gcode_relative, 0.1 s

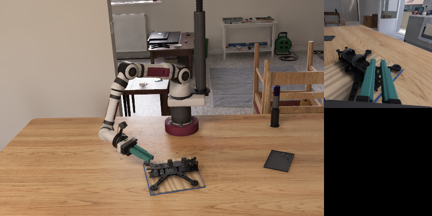R 432 -111 85, 55 81 -19, 82 -57 -5, 10. Camera 1703 94 830, -92 -10 -38, -9 99 -6

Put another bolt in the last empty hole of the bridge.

G91 G1 X1.2 Y2.7 Z1.6 A-0.9 B-0.4 C1.0 S10.0
